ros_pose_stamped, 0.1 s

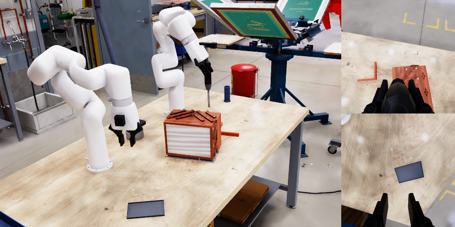R 400 -451 290, 0 0 -100, 92 40 0, 34. L 430 97 424, 50 10 -86, 19 -98 0, 34. Camera 1299 -1315 907, -57 72 -39, 80 59 -7
right_pose: {position: {x: 0.4000, y: -0.4508, z: 0.2899}, orientation: {x: -0.550, y: -0.835, z: 0.002, w: 0.001}}
right_gripper: {position: 0.0343}
left_pose: {position: {x: 0.4301, y: 0.0965, z: 0.4239}, orientation: {x: -0.960, y: -0.093, z: -0.263, w: 0.025}}
left_gripper: {position: 0.0343}

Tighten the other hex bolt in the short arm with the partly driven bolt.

right_pose: {position: {x: 0.3999, y: -0.4507, z: 0.2900}, orientation: {x: -0.550, y: -0.835, z: 0.002, w: 0.001}}
left_pose: {position: {x: 0.4255, y: 0.0996, z: 0.4256}, orientation: {x: -0.962, y: -0.080, z: -0.260, w: 0.019}}
left_gripper: {position: 0.0000}
